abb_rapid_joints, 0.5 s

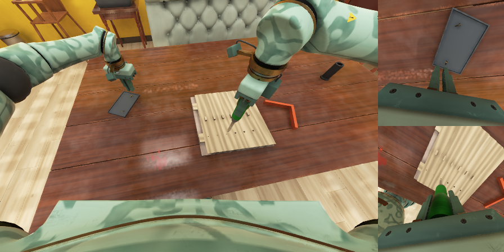R joints 105 44 -84 125 -123 117 -11, 413 -159 199, -1 0 -100, 79 -61 -1, 37. L joints 98 31 -102 56 -111 91 168, 643 288 58, 0 -2 -100, 16 99 -2, 8. Torso joints 242. Base. Head 0 60. Camera 175 0 499, 50 0 -87, 0 -100 0
T_ROB_R: MoveAbsJ [105.2,43.8,-83.8,124.5,-122.8,117.5,-10.9], vmax, fine, tool0;
T_ROB_R: g_MoveTo 37.2;
T_ROB_L: MoveAbsJ [97.6,31.5,-101.5,55.6,-110.9,90.6,167.9], vmax, fine, tool0;
T_ROB_L: g_MoveTo 8.3;
Set_torso [242.2];
Set_base [0.0,0.0,0.0];
Set_head [0.1,59.9];

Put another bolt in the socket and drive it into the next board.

T_ROB_R: MoveAbsJ [105.2,43.8,-83.7,124.5,-122.7,117.5,-10.9], vmax, fine, tool0;
T_ROB_R: g_MoveTo 20.3;
T_ROB_L: MoveAbsJ [94.6,27.4,-101.3,45.3,-110.3,89.2,166.0], vmax, fine, tool0;
T_ROB_L: g_MoveTo 9.1;
Set_base [0.0,0.1,0.0];
